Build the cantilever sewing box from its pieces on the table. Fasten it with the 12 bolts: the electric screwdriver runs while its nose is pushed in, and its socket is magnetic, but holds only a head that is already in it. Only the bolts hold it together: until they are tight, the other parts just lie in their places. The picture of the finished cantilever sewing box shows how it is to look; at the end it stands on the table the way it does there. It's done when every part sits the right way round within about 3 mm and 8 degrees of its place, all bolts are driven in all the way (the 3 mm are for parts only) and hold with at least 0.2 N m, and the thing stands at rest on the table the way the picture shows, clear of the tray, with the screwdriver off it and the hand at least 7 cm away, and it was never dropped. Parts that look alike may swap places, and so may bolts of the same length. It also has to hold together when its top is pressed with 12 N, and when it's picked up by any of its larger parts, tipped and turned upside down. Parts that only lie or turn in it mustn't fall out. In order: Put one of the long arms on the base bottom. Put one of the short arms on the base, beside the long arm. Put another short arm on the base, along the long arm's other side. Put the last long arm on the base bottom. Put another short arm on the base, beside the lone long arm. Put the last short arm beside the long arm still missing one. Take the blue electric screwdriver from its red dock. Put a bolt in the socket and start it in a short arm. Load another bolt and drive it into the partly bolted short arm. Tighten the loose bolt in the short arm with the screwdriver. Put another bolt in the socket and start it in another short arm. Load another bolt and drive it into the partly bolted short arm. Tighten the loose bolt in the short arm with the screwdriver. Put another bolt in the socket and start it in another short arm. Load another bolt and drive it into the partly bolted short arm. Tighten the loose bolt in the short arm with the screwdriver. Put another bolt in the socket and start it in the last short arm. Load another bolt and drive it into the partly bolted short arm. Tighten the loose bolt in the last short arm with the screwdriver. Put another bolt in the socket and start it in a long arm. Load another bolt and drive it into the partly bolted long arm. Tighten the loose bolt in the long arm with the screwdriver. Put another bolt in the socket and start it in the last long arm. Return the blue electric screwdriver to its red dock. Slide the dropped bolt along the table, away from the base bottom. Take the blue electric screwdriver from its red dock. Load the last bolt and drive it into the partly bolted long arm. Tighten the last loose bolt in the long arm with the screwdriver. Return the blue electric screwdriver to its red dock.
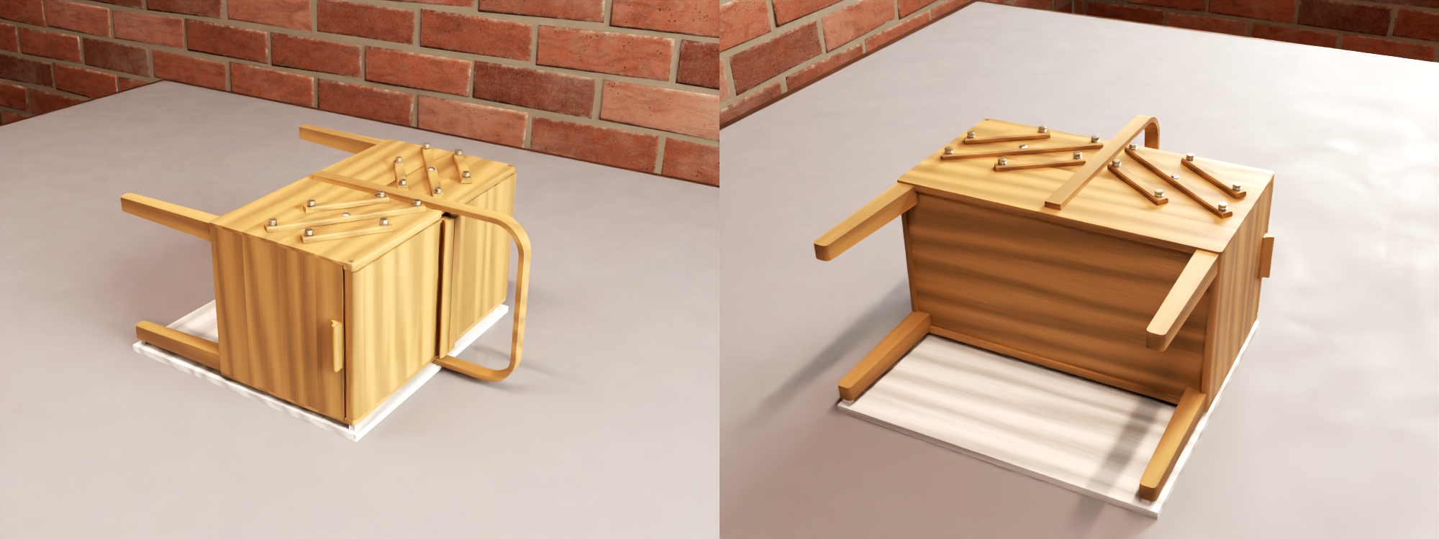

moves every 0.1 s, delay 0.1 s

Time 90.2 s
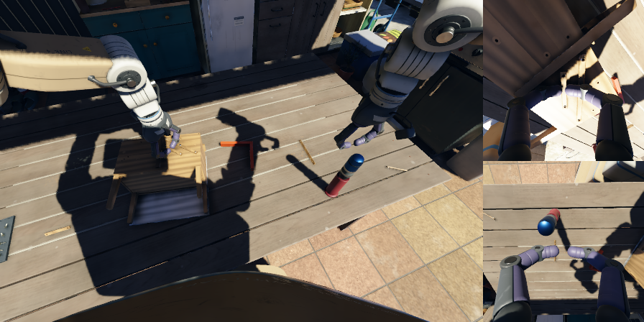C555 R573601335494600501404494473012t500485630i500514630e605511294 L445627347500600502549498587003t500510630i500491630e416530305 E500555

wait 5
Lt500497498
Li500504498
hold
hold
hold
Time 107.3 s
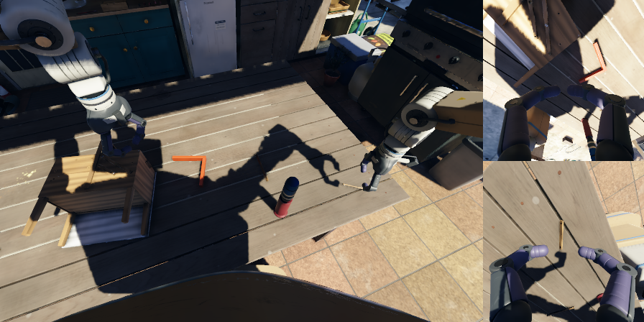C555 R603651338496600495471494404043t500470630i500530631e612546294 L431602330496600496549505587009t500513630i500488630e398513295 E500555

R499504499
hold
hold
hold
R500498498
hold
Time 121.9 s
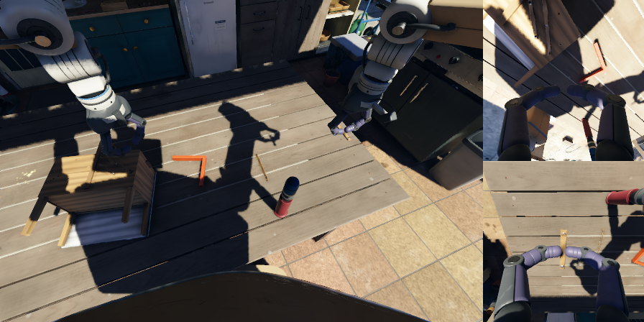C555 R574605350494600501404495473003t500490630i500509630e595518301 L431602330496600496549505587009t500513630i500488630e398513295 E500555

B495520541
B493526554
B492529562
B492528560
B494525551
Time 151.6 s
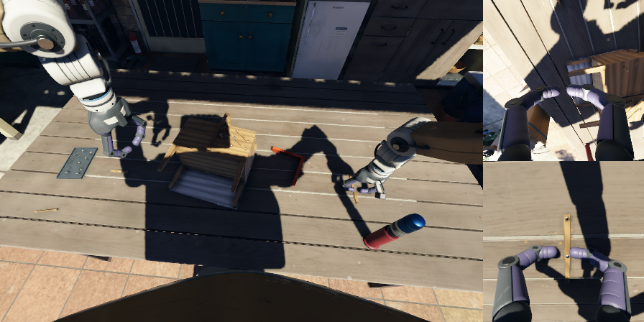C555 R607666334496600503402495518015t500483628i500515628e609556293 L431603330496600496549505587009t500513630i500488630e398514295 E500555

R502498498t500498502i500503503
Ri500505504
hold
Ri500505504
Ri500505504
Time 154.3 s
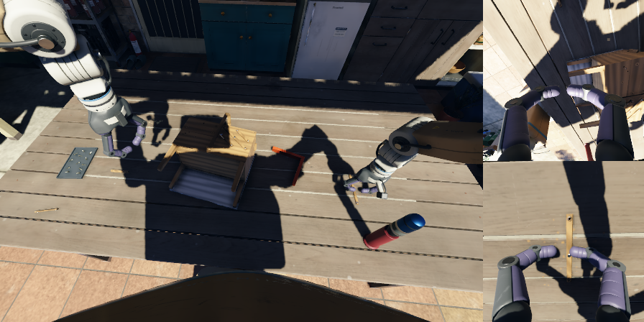C555 R608666335495600503401495516018t500482630i500516630e610556293 L431603330496600496549505587009t500513630i500488630e398514296 E500555

R497500498
Ri500495497
R500499499t500502500
R500499499i500497499
R499500499i500499500
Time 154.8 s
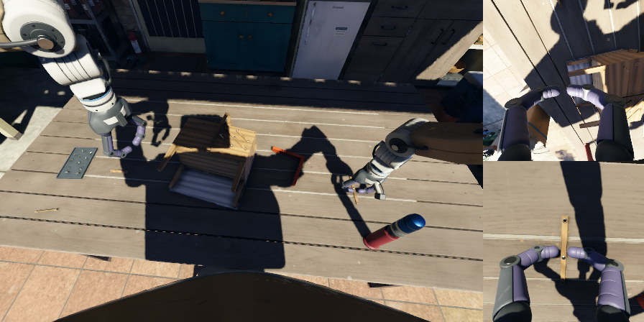C555 R606667334495600503401495512011t500485629i500513629e609556293 L431603330496600496549505587009t500513630i500488630e398514295 E500555

Rt500501500i500498500
Rt500501500
Rt500501500i500498500
Rt500502500
Ri500498500
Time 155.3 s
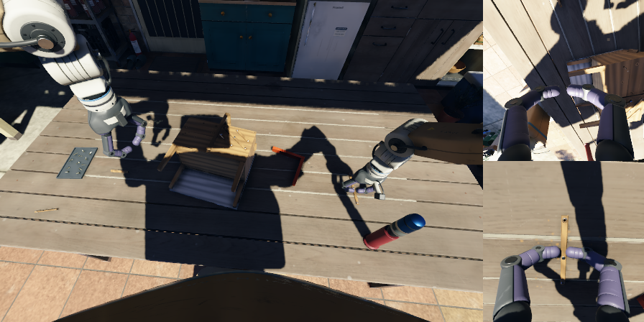C555 R606667335495600503401495512007t500487628i500511628e609556294 L431603330496600496549505587009t500513630i500488630e398514296 E500555

R500500498
Rt500501500
R500500498t500501501
R500501498i500498500
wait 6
R500500498
hold
R500501498t500502500
hold
hold
hold
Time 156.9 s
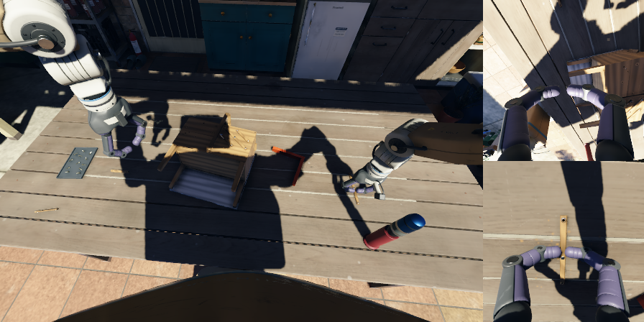C555 R606667335495600503401495512004t500489628i500509629e609557294 L431603330496600496549505587009t500513630i500488630e398514296 E500555

hold
hold
hold
hold
Ri500497499
R499500498
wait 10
Re499511497
R500498498
R500493498
R500484499i500496499
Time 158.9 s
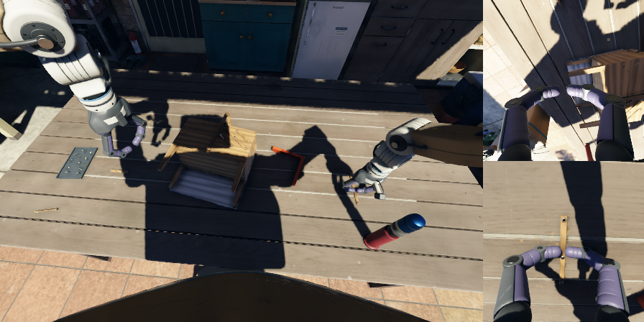C555 R606666334495600503401495512004t500489629i500509629e610558292 L431603330496600496549505587009t500513630i500488630e398514295 E500555

R500473499t500502499
R500463499t500503499
R500457498
R500452499i500496498
R500451499
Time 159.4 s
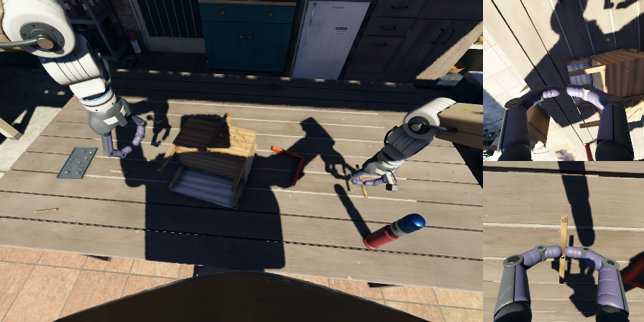C555 R606650334495600504401495512003t500489629i500509630e617549290 L431603330496600496549505587009t500513630i500488630e398514295 E500555

R500450499
R500449498
R499449498e502471499
R498450499i500495498e498465501 Le502501502
R494451501499505500500e493464503
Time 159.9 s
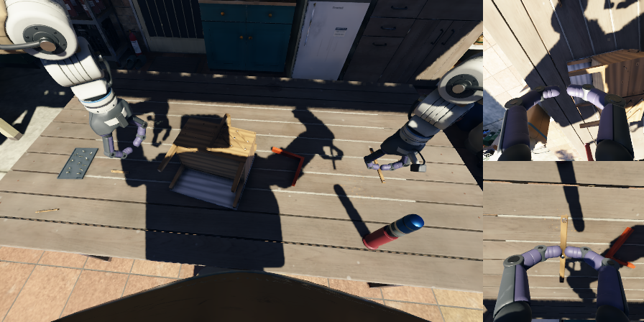C555 R606626335495600504401495512003t500489629i500509630e622537287 L431604330496600496549505587009t500513630i500488630e398515296 E500555

R487457505499516500500t500503499e486470507
R478463512499527500500i500495497
R472477516499536500500t500504498e471484520
R469489519499541500500
R469495520500542500500e466495522
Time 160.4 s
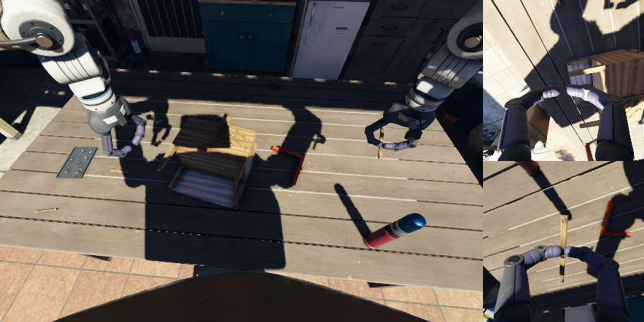C555 R597607340497600505415495552003t500489630i500509630e616520290 L431602330496600496549505587009t500513630i500488630e398514295 E500555

R469497518500542500500
R468496518500543500500e464500519
R469496517501541500500
R471496518501539500500e463503515
R475497515501534500500
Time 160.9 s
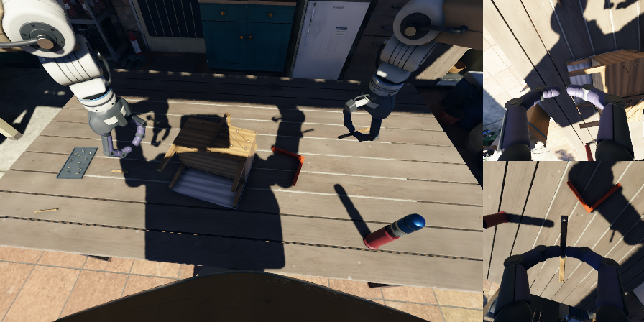C555 R581606348501600505474495596003t500489630i500509630e599520300 L431603330496600496549505587009t500513630i500488630e398514295 E500555

R482498510501524500500
R488499505500516500500
hold
R499499499
R501499498501500500500
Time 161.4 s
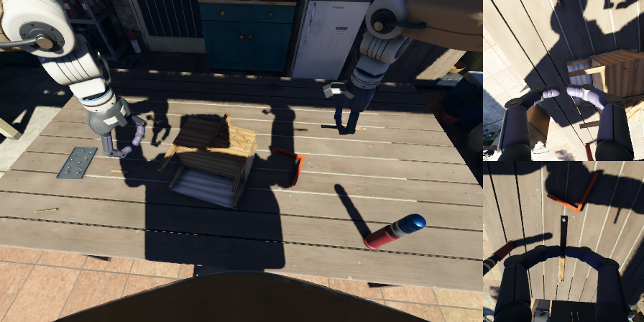C555 R573605352503600504506496600003t500489630i500509630e588521304 L431603330496600496549505587009t500513630i500488630e398514295 E500555

hold
hold
hold
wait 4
B501502502
B503510508
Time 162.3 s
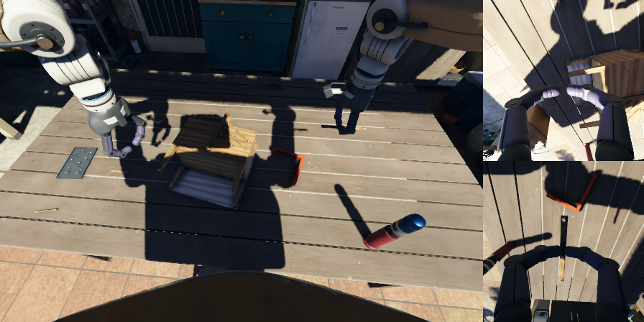C555 R573606352503600505506495600003t500489630i500509630e588521304 L431603330496600496549505587009t500513630i500488630e398514295 E500555

B505522517
B508535528
B511546536
B513554543
B514562549
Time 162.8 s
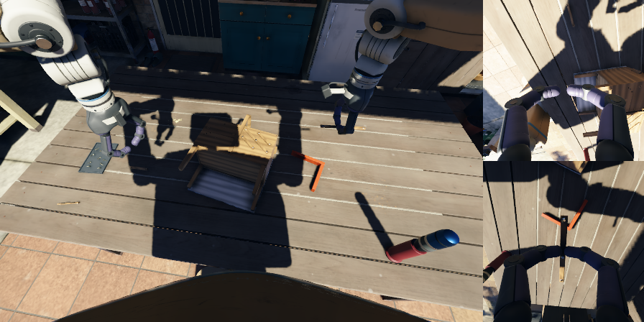C555 R572606353503600505506495600003t500489630i500509630e586521304 L430603330496600496549505587009t500513630i500488630e397514295 E500555

B514564551
B514565552
B514562549
B513558545
B511550539
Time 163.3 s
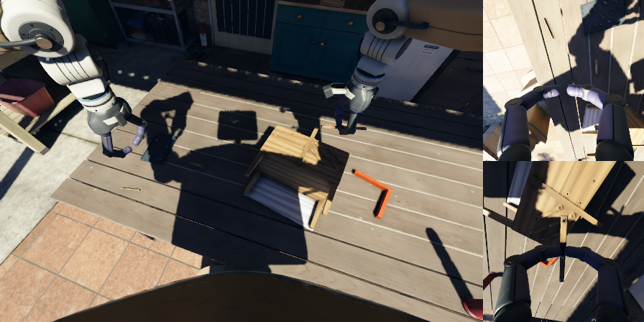C555 R574605352503600505506495600003t500489630i500509630e589521303 L431603329496600496549505587009t500513630i500488630e398514295 E500555

B509538531
B506527522
B503514511
R503499497
hold
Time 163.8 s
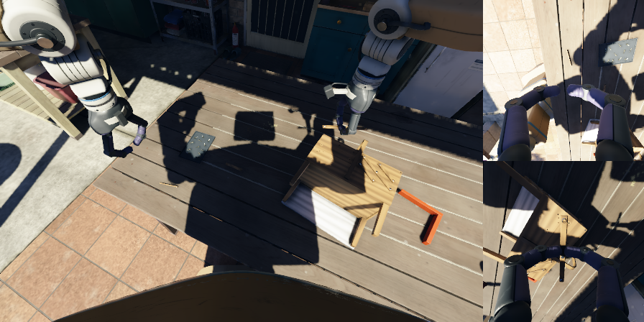C555 R575605352503600505506495600003t500489630i500509630e590521303 L432603329496600496549505587009t500513630i500488630e400513295 E500555

hold
hold
hold
hold
hold
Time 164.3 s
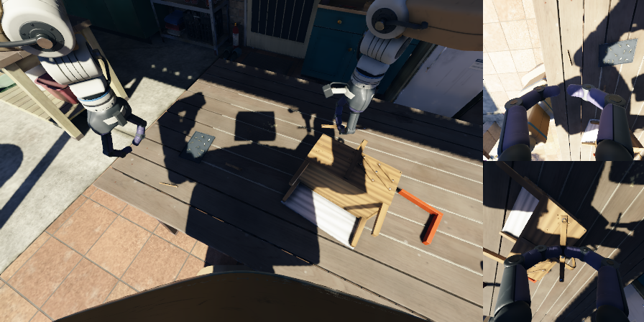C555 R573605352503600505506495600003t500489630i500509630e588521304 L431603330496600496549505587009t500513630i500488630e398514295 E500555

hold
hold
hold
R500501498
R501507498
